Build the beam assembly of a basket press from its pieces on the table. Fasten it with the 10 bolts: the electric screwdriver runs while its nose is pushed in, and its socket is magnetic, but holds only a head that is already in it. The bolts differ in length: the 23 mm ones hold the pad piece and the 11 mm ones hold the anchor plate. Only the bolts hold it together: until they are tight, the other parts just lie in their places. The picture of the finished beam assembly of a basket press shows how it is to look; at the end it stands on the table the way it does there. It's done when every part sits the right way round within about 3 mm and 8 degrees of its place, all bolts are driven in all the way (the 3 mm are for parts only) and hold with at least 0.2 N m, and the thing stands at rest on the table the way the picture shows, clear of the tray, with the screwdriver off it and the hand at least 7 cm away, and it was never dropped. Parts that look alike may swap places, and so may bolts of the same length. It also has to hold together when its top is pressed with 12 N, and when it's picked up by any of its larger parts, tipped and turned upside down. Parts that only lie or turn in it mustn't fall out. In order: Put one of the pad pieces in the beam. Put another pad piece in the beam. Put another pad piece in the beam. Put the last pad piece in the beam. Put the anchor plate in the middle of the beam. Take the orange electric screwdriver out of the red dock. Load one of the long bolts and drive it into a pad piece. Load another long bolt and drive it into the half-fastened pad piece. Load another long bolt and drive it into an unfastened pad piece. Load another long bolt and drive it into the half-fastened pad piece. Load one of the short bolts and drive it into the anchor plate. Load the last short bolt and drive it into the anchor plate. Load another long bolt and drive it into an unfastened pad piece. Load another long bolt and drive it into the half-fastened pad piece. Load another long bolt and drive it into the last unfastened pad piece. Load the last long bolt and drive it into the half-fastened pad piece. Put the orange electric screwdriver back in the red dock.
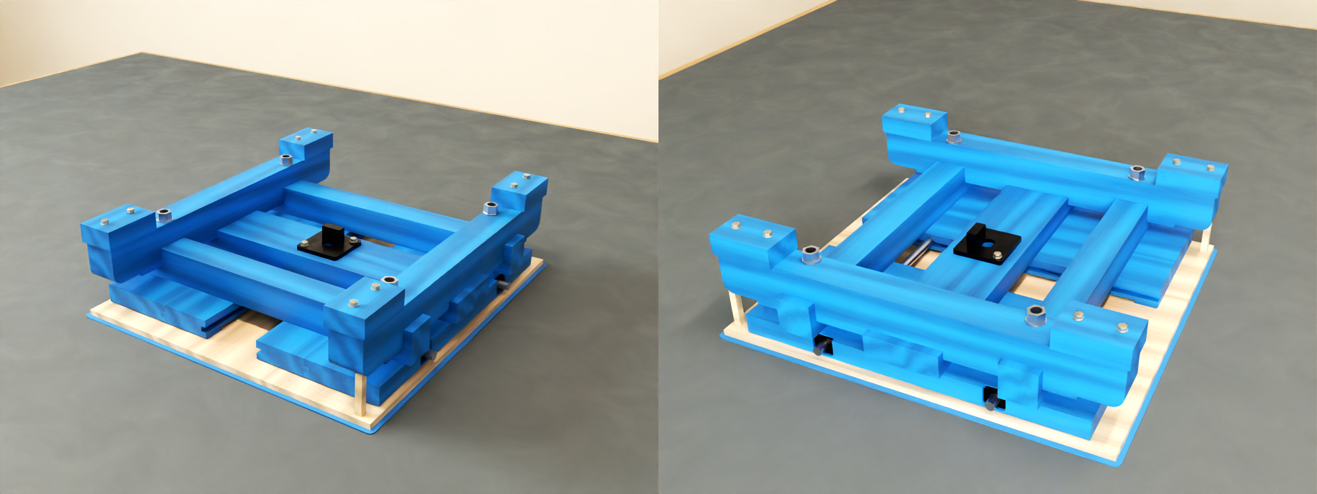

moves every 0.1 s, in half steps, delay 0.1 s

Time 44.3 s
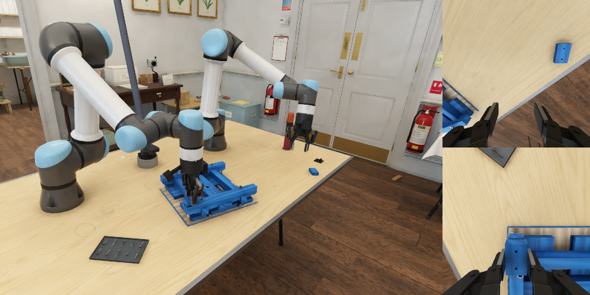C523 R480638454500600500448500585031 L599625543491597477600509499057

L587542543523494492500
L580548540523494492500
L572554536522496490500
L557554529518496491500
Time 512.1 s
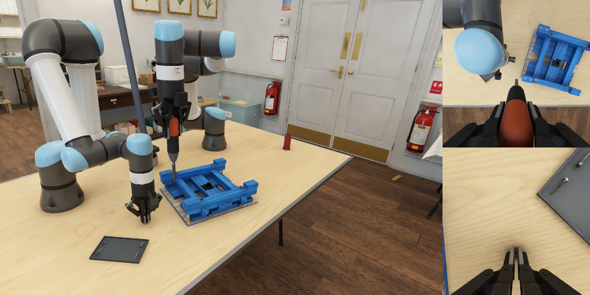C523 R440658450500600500420500440004 L466576447501600500568499573036

hold
hold
hold
hold
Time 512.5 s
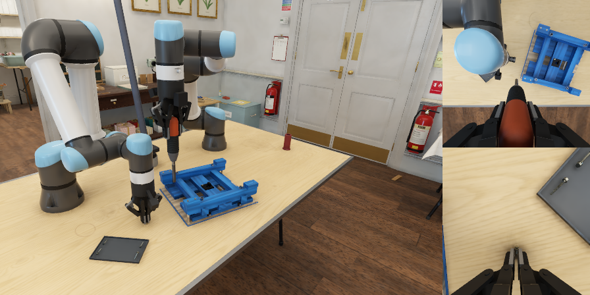C523 R440658450500600500420500440004 L466576447501600500568499573036

hold
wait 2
R500502500
R500502500500500500495
hold
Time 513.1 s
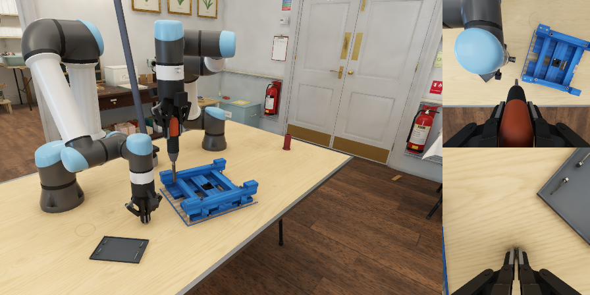C523 R440658450500600500420500440003 L466576447501600500568499573036

hold
hold
hold
hold
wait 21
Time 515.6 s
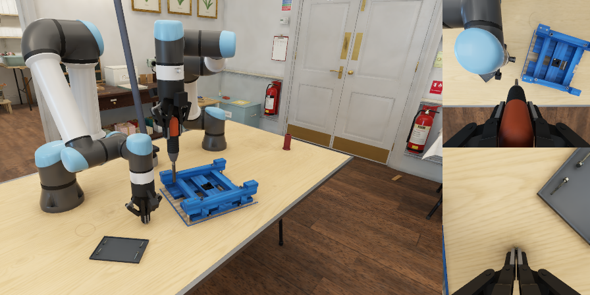C523 R440658450500600500420500440002 L466576447501600500568499573036

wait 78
R500498500
R500494500
R500486500503508501500
R500478500508520504500
R499476503515536507500
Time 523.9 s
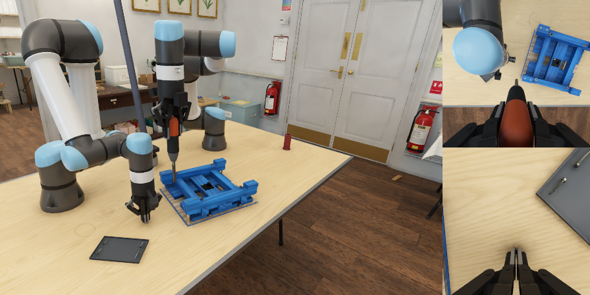C523 R440656450499600501417500444002 L466576447500600500568499573036

R500478506523550511500
R501482508527562516500
R501486510528568520500
R501488510530570524500
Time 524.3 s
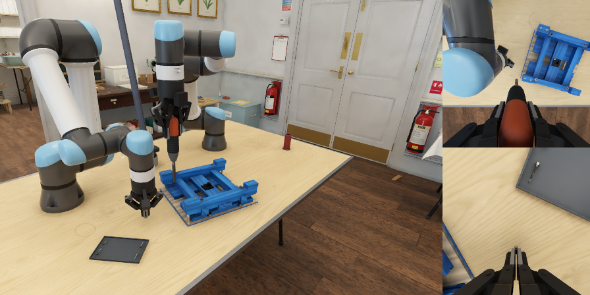C523 R440652451494598519402498480002 L466576447501600500568499573036

R501488510528572526500
R502490512527572529500
R503490514528570530500
R502492512528568532500
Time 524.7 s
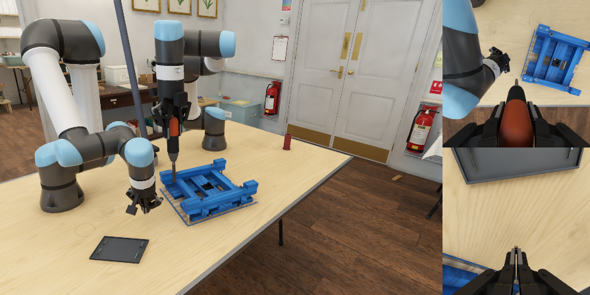C523 R440649454491591542408477531002 L466576447501600500568499573036

R502492512528568537500
R501492515529566541500
R503490514527564541500
R503492514529564545500
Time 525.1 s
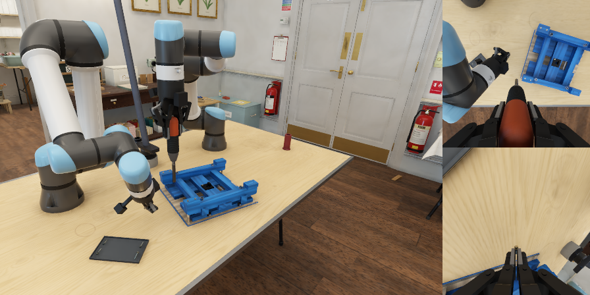C523 R441647457494578562444446562002 L466576447501600500568499573036

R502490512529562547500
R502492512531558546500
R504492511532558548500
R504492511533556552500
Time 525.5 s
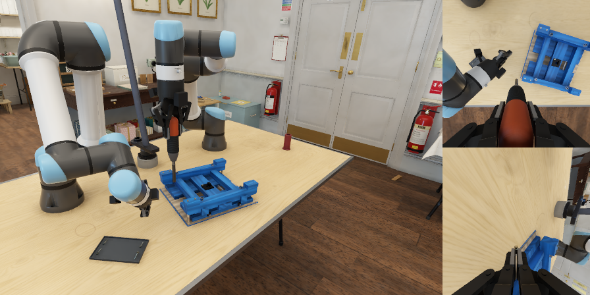C523 R441645460502562579498421562002 L466576447501600500568499573036

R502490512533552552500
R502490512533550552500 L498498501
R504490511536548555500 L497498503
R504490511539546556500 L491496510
